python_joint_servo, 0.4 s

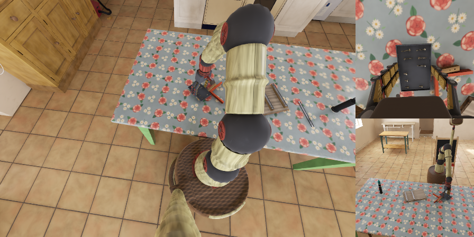R joints 18 15 36 95 0 34 -36, 536 -160 812, 1 0 -100, 32 -95 0, 96. Torso joints 155. Base. Camera 35 170 1623, 38 -13 -92, -31 -95 0
arm.servo_j([0.308, 0.266, 0.620, 1.656, 0.007, 0.599, -0.637])
arm.gripper.move(0.096)
torso.move(0.155)
base.move(0.000, 0.000, 0.000)

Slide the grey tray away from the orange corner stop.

arm.servo_j([0.246, 0.292, 0.605, 1.621, -0.001, 0.620, -0.510])
arm.gripper.move(0.086)
